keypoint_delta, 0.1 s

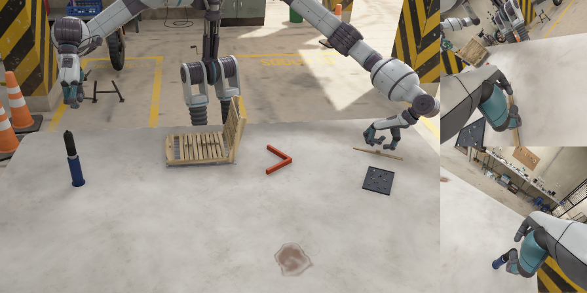R -480 668 1290, 2 100 -4, 3 -4 -100, 14, tips 24 34 133, 26 83 135, 8 54 93. L 646 948 1456, -10 99 -8, 94 7 -35, 17, tips 24 -32 133, 26 -85 135, 9 -55 93. Base. Camera 966, 0 54 84, 100 0 0

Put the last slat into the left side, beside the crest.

R500500500500500505500500496t500500500i500501501m500500500 L499501498504500498496500502t500500500i500499500m500500500 B500500500
